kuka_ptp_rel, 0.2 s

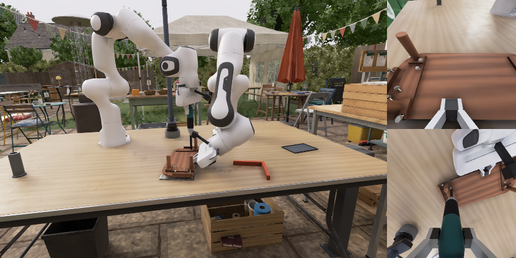R joints 35 5 21 130 -2 45 2, 354 78 225, 0 0 -100, 83 -56 0, 31. L joints 12 36 7 125 80 55 24, 496 70 34, -20 -83 -52, -97 24 0, 0. Camera 1301 -38 380, -96 13 -25, 14 99 -3

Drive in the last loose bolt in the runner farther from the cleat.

R: PTP_REL {A1 0.02, A2 0.03, A3 0.02, A4 -0.07, A5 -0.01, A6 0.04, A7 0.04}
R: GRIP(21.6)
L: GRIP(0.1)
